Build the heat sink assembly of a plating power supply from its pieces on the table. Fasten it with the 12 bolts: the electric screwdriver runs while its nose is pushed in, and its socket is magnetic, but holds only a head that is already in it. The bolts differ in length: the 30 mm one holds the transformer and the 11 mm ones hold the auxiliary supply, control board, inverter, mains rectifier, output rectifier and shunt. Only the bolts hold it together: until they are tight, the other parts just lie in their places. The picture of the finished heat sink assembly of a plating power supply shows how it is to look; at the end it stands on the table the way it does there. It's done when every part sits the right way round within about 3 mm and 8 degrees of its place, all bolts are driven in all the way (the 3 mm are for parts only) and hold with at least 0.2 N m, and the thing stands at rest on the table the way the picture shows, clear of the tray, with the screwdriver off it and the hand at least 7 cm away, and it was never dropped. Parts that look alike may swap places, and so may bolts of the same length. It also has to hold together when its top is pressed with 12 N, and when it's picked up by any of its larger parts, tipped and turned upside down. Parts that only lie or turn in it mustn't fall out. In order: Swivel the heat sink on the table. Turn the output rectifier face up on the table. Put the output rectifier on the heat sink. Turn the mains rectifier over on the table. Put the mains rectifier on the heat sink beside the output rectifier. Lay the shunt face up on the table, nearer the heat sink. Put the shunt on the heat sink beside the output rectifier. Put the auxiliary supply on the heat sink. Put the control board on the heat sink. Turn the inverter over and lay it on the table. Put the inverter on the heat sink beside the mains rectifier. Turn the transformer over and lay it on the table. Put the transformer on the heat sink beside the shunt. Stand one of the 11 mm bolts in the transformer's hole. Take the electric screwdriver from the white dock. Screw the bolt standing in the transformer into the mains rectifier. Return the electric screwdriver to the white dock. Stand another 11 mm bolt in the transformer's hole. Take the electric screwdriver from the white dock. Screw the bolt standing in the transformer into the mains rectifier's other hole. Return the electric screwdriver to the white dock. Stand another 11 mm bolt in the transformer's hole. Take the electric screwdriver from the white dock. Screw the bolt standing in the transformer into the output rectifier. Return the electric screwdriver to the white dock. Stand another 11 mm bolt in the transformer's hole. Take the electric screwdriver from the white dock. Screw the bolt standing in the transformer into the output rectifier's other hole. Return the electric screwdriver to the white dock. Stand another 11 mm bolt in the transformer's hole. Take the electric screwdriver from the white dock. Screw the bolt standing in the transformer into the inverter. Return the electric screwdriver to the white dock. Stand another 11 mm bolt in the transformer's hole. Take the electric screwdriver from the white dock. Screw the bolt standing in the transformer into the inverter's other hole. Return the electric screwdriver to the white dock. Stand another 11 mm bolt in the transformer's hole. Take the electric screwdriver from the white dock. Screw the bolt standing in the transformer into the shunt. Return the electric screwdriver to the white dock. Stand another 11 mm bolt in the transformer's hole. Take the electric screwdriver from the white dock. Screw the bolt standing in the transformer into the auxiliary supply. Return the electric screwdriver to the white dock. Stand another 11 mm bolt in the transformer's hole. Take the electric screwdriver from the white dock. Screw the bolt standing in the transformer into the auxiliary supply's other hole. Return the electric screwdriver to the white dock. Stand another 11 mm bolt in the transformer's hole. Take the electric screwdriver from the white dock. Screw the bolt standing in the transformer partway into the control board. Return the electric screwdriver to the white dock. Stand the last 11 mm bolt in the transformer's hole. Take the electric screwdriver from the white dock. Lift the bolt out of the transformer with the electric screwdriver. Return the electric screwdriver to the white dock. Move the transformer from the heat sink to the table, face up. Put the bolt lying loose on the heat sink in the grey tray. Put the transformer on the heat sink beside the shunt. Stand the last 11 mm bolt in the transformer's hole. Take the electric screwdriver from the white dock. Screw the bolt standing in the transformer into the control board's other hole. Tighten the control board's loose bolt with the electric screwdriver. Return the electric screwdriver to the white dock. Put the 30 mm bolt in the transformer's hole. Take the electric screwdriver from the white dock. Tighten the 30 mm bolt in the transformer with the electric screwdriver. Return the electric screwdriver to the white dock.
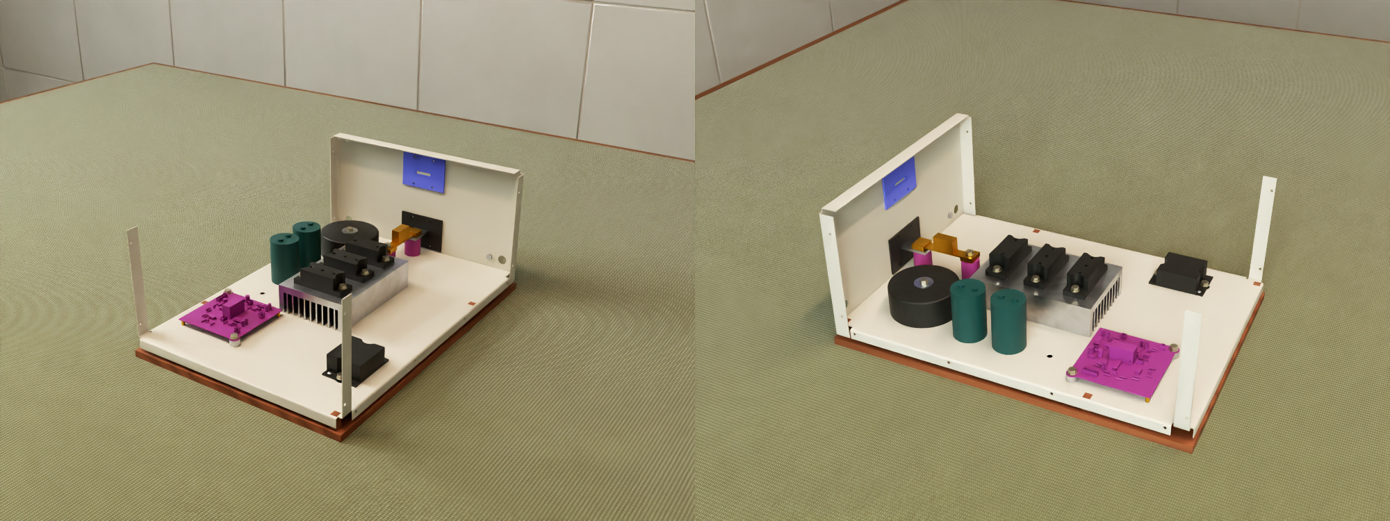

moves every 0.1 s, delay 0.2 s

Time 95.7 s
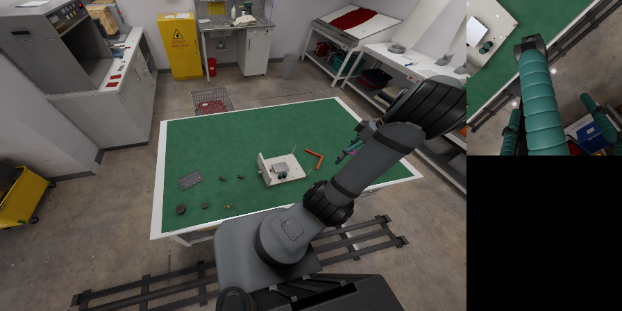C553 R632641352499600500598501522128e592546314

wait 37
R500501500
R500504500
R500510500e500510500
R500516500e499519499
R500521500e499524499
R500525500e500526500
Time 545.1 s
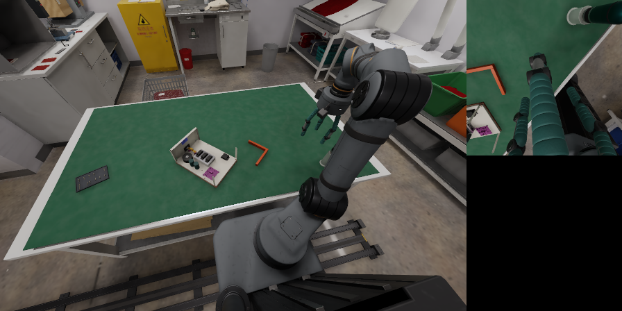C553 R594623376498600500600502497082e575543320

R551488501
R549489501
R545490501
R534492501
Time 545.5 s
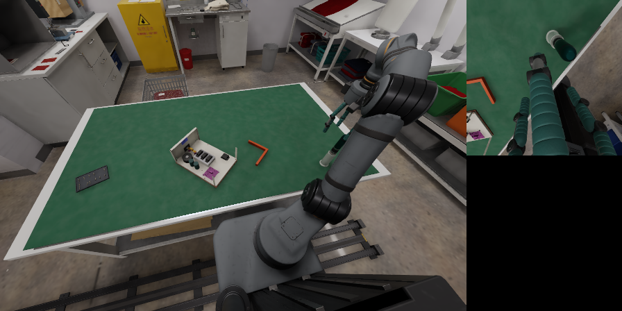C553 R617617376498600500600502497082e586547325

R522495502
R511497502
hold
hold
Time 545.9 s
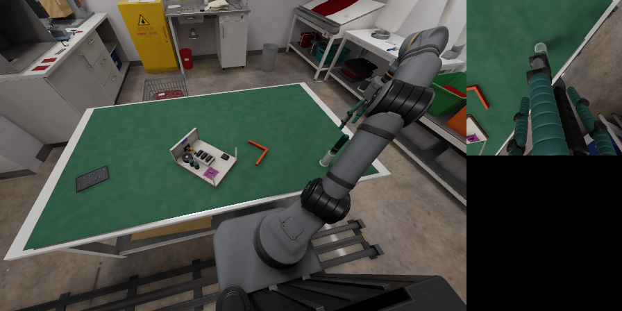C553 R629614376498600500600502497082e595554330

hold
hold
hold
hold
R500502500500500500474
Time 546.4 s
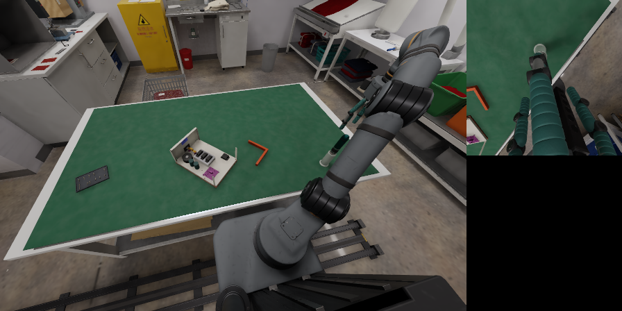C553 R630614376499600500600501497082e596554331

R500505499
R499509499
R499515499500500499500
R499521499
R498526498501500499500
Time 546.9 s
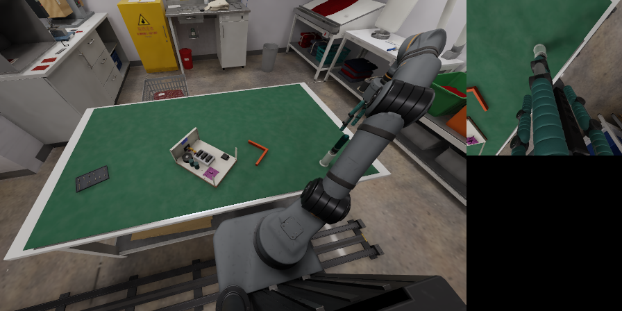C553 R630616376499600500600501497065e596554330

R499531498
R499534499
R499536500
R500536501e507506500
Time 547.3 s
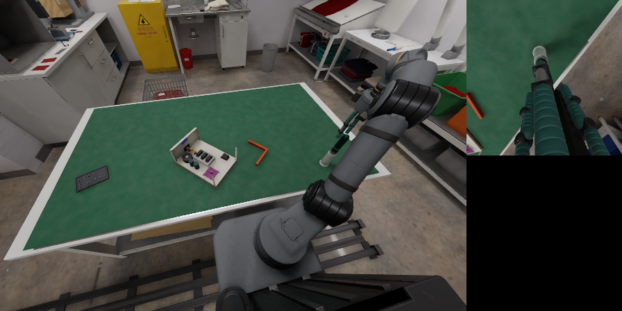C553 R630628376500600500600500497056e595552328

R501532501
R501525499
R500517500
R499509500
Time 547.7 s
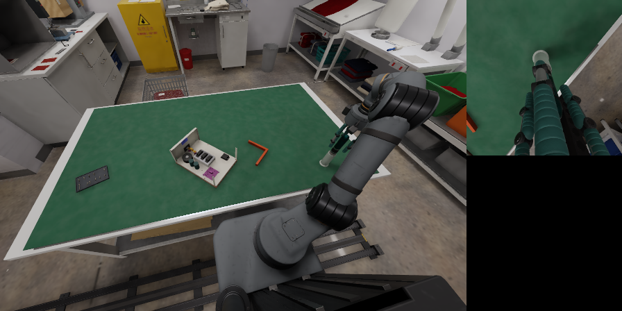C553 R630643376500600500600500497056e597555328

R500504500500500500460
R500502500500500500460
R500501500500500500460
R500500499500500500460
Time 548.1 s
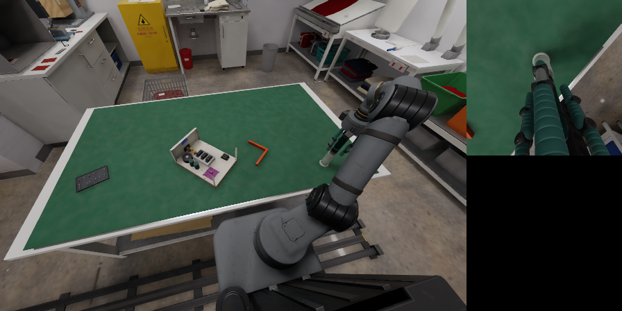C553 R629649376500600500600500497055e598556329

R501500499500500500462
hold
hold
hold
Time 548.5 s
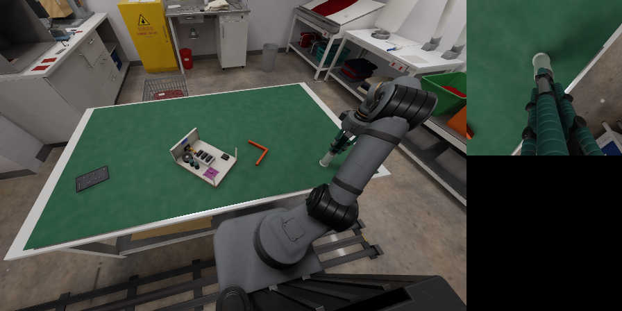C553 R630649376500600501600500497030e598556329

hold
hold
hold
hold
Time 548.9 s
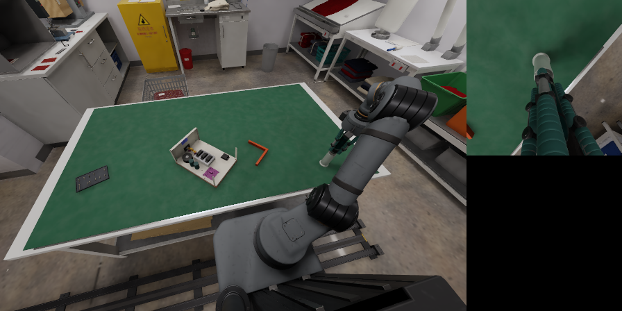C553 R630649376500600501600500497030e598556329

R500500500
R500495500e499494500
R500487500e499486500
R500479500e500479500
R500476500e500477500
R500479500e500480500
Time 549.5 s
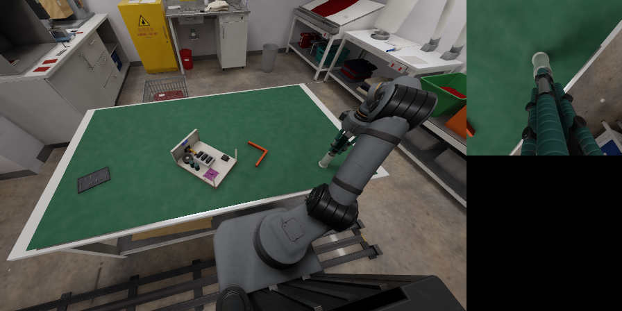C553 R630649375500600500600500497030e598556329

R499488500
hold
hold
hold
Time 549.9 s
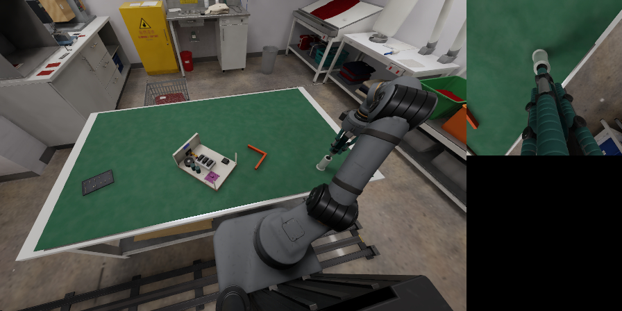C553 R630649375500600500600500497030e598556329

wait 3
R500496500
R500491500
R500484500
R500476500
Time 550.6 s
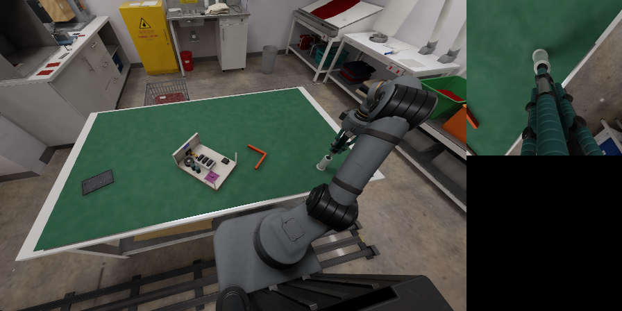C553 R629648375500600500600500497030e598555329

R500473500
R501473500
R501478501
R501485500
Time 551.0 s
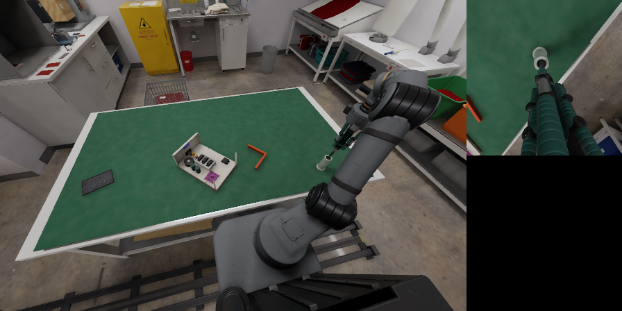C553 R629640375500600501600500497030e596553327

R500493500
R500497500
hold
hold
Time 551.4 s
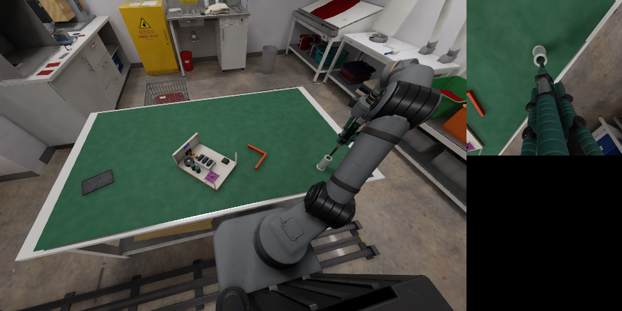C553 R630632376500600500600500497030e595553327

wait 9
R499499500
R495497500
R488494500
R477489500
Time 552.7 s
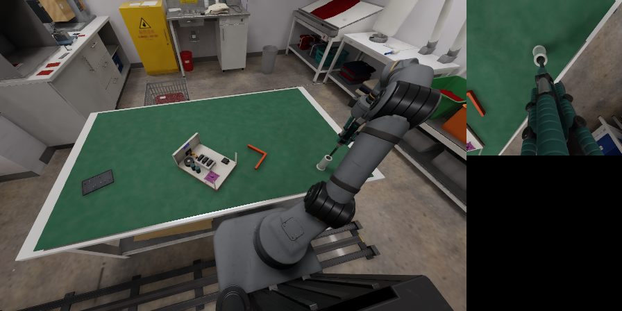C553 R630632376500600500600500497030e595553327

R466484500
R458482501
R453483501
R451487501
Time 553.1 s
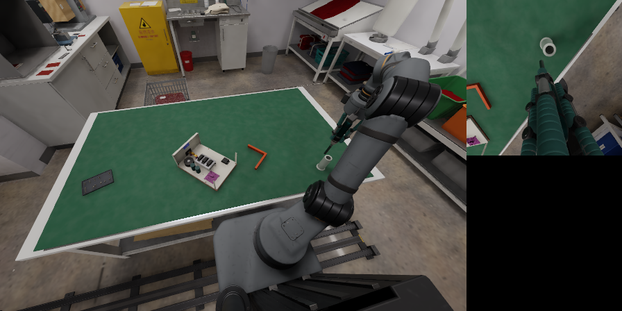C553 R618627376501600501600499497030e589549325

R450491501
R449495501
R448497500e481493493
R447498500
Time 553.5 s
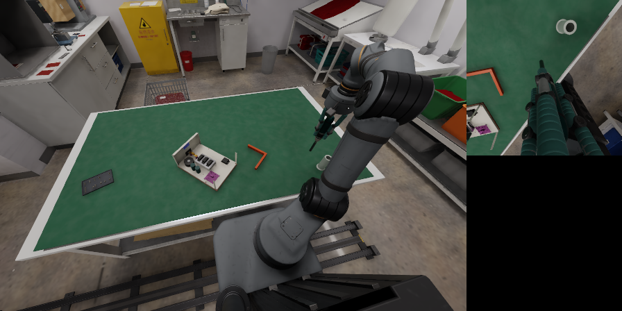C553 R597622376501600501600499497030e577544321

R448499500
R447499501
R448499501
R448500501
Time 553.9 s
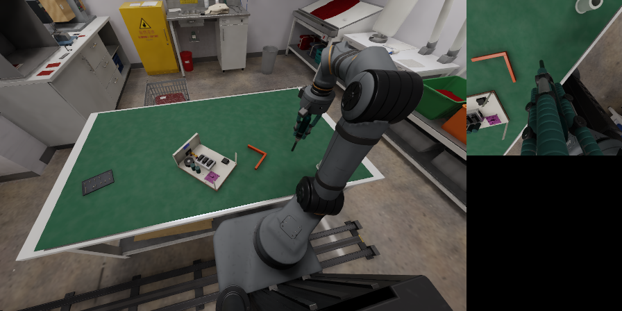C553 R574622376501600500600499497030e568541318

R448500501
R448499502
R448499501500500501500
R449499501
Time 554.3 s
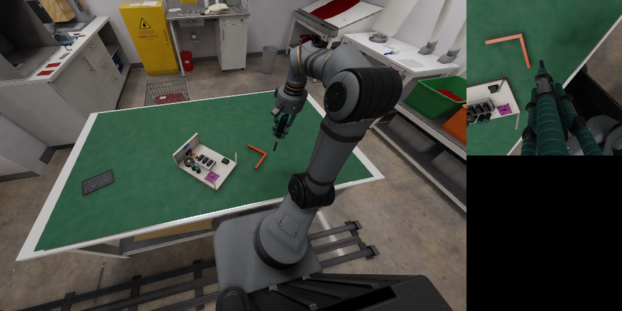C553 R551622377501600500600499497030e560541318

R449499501500500501500
R449499501
R448500501
R448500501
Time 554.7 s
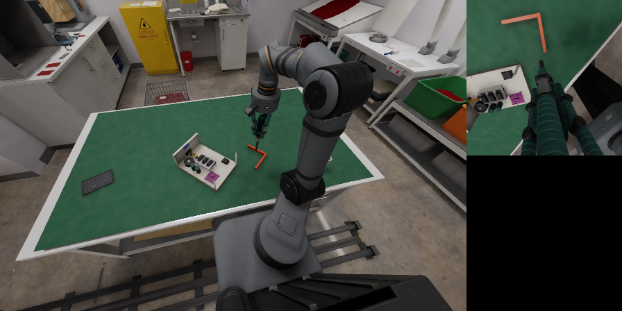C553 R531622377501600500600499496030e550541322

R448499501
R448499502
R449499501
R449499501
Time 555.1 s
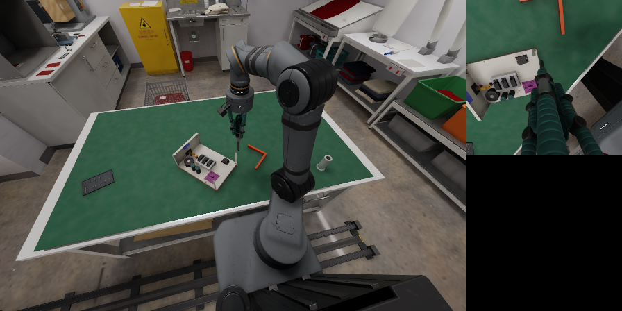C553 R505622377501600499600499496030e538542328

R449499501
R449500502e467511514
R449501501
R450503501
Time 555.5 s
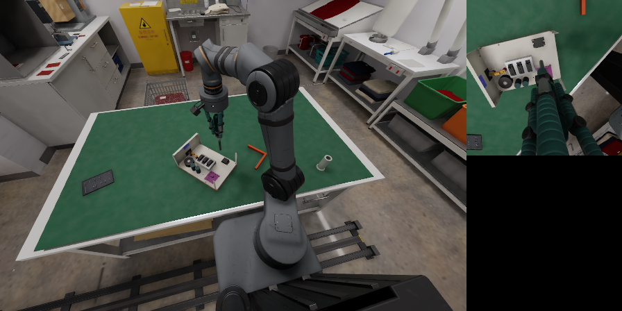C553 R485622378501600499600499496030e523545334

R451507501
R454516501
R457523502
R460528502
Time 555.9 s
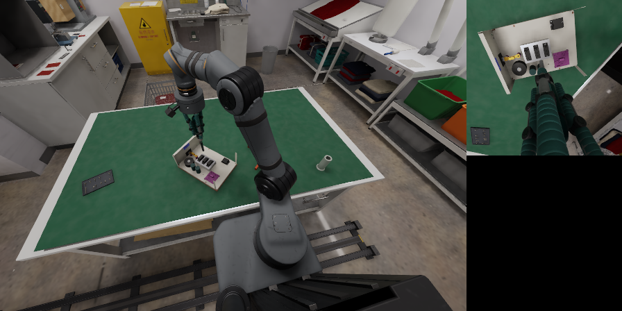C553 R461625378501600499600499496030e506551339

R462531501
R468530500
R476526501
R486517501
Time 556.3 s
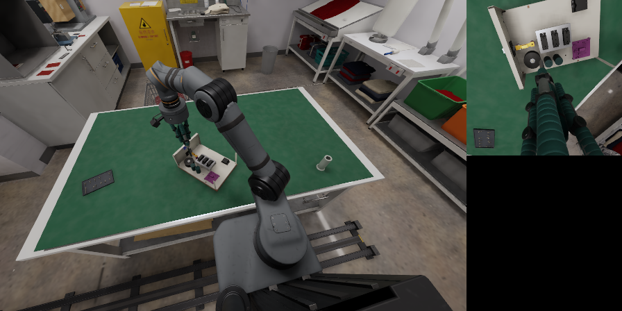C553 R445637378501600499600499496030e491560343

R494509501500500502500
R499503501
hold
hold
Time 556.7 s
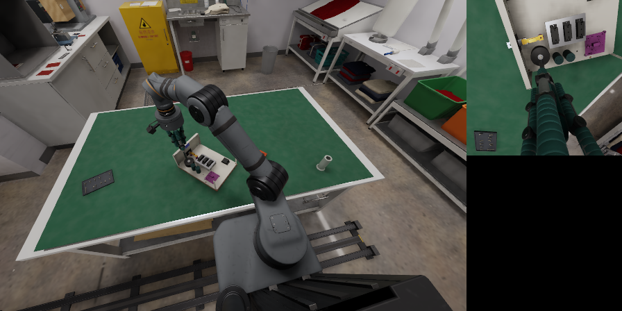C553 R438646379500600499600500496030e485565344

hold
hold
hold
hold
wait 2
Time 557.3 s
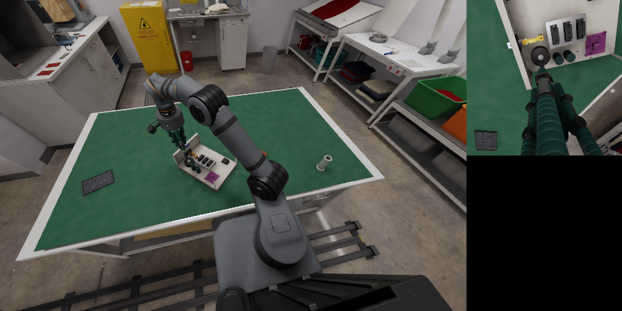C553 R438646379500600499600500496030e485565345

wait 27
R500500500
R500501500
R501502500
R501503501
R501503502
R502504502
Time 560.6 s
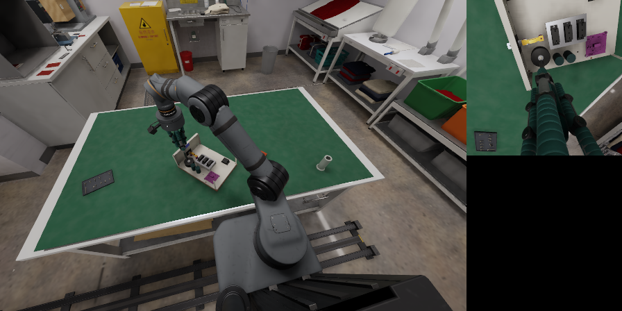C553 R438647379500600499600500496030e485565345

R502504501
R501503501501500500500
R501501501
R501500500
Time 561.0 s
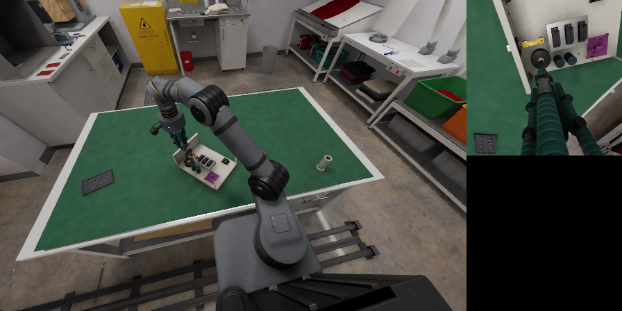C553 R438649380500600499600500496030e485566345

R501500500
R500500500
R500500500
R500500500
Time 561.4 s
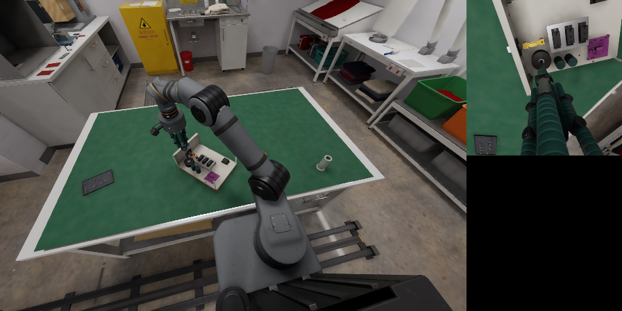C553 R439649380500600500600500496030e485566345

R500501500
hold
R500500500
R500499500
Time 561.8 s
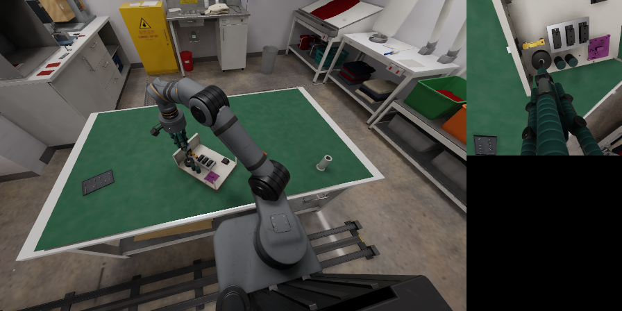C553 R439650380500600500600500496030e485566345

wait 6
R500502500
R500504500
R500505499
hold
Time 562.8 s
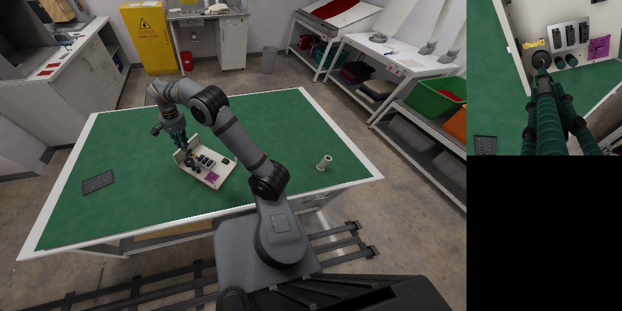C553 R438650380500600500600500496030e485566346

R500503500
R500503500
hold
hold
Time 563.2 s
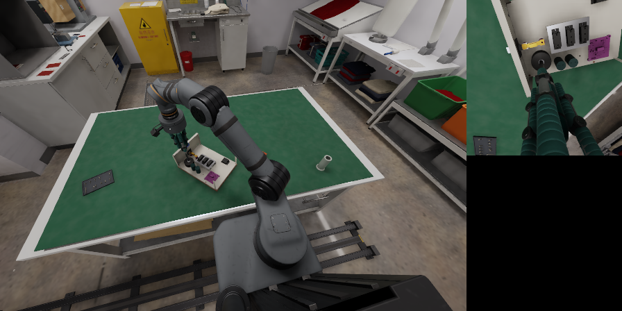C553 R439651380500600500600500496030e485566346

hold
hold
hold
hold
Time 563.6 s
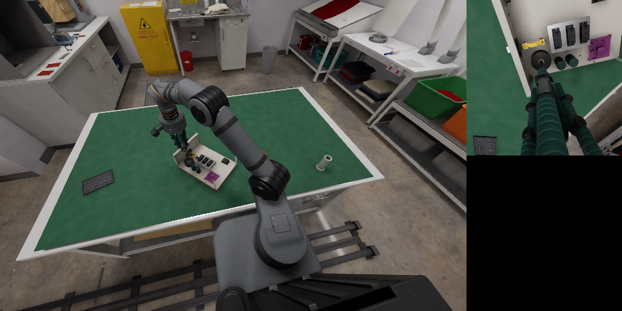C553 R438651380500600500600500496030e485566346

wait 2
R500501500
R500499500
R500497500
R501493500
R502486499
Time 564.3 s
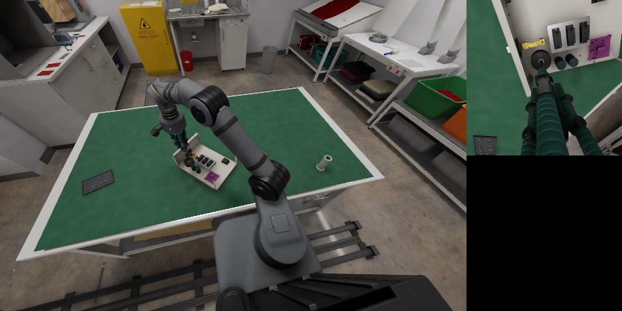C553 R439651380500600500600500496030e485566346

R506481498
R513477496
R522475495
R531480493
